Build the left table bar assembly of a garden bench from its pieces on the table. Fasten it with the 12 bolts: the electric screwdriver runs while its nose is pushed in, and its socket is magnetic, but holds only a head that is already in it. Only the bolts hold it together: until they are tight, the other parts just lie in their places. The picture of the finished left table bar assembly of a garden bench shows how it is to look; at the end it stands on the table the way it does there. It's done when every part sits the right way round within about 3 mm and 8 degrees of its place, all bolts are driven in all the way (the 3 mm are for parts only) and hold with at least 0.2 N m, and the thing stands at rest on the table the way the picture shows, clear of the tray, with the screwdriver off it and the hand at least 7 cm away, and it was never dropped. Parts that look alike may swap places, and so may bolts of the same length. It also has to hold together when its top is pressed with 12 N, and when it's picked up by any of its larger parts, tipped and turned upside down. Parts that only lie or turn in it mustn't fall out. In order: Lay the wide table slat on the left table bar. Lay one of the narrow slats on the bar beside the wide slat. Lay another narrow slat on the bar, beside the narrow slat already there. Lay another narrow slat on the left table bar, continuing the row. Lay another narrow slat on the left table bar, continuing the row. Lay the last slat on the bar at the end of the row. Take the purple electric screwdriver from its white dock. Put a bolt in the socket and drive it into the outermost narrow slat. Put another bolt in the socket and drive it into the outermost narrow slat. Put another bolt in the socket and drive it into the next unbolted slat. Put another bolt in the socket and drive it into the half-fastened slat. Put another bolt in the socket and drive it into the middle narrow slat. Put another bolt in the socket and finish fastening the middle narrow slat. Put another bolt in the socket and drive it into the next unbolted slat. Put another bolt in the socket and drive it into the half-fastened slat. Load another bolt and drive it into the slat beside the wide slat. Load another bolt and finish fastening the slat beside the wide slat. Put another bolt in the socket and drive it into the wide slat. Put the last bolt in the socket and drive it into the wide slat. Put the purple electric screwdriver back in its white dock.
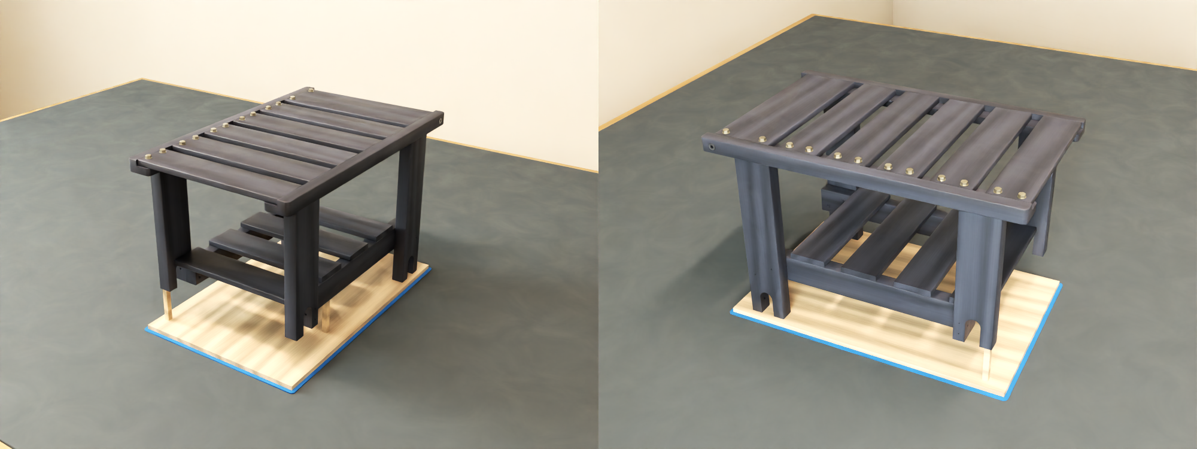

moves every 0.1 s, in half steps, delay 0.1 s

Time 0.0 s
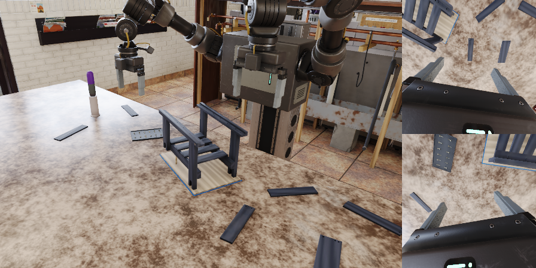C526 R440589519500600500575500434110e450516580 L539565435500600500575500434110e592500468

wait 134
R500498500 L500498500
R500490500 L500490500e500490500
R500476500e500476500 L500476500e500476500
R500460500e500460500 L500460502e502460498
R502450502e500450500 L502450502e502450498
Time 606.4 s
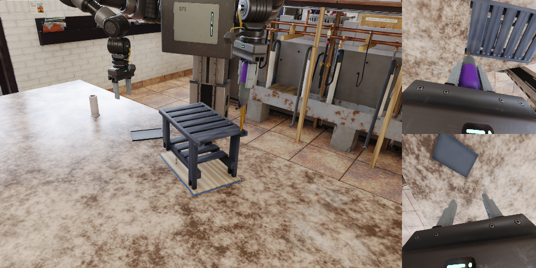C526 R420611568500600500449500414059e373507586 L537567474496600498459500591033e582484519

hold
hold
L502512500
hold
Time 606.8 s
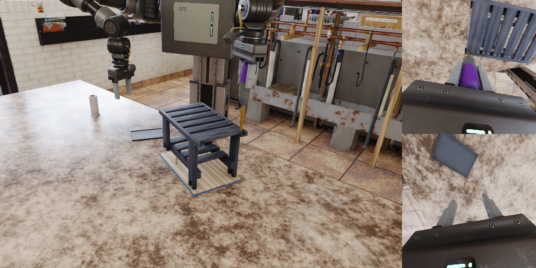C526 R420611568500600500449500414059e373507586 L537567474496600498459500591033e582484519

hold
hold
L500512498
hold
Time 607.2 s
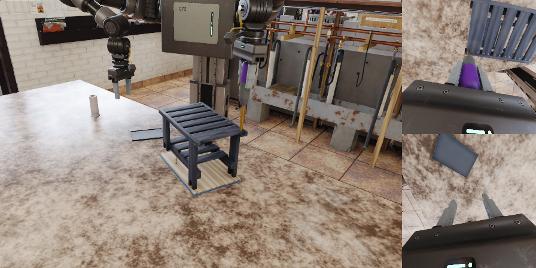C526 R420611568500600500449500414059e373507586 L537567474496600498459501591033e582484519

hold
hold
hold
L502512500
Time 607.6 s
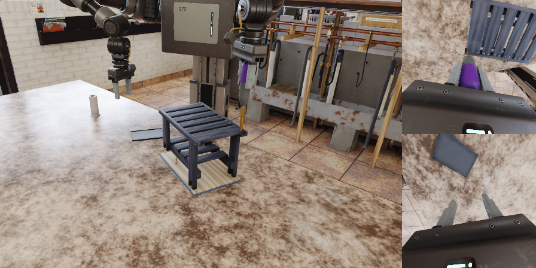C526 R420611568500600500449500414059e373507586 L537567474496600498459500591033e582484519

hold
hold
L500512500
hold
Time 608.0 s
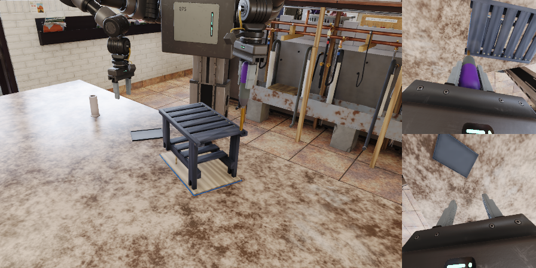C526 R420611568500600500449500414059e373507586 L537567474496600498459500591033e582484519

hold
hold
hold
hold
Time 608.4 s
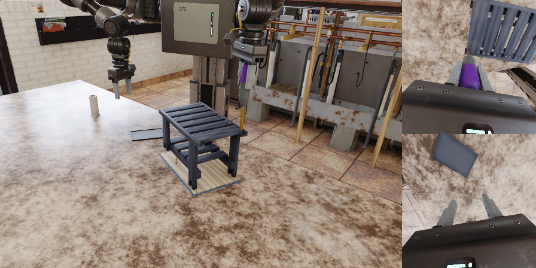C526 R420611568500600500449500414059e373507586 L537567474497600498459501591033e582484519

L502512500
hold
hold
L500512500
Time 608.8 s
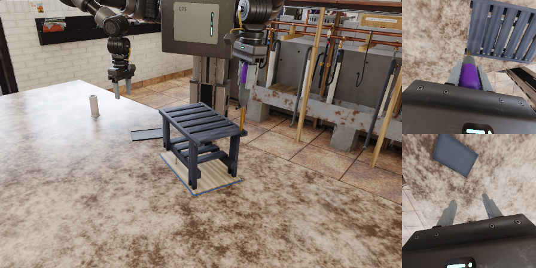C526 R420611568500600500449500414059e373507586 L537567474496600498459501591033e582484519

hold
L500512500
hold
hold
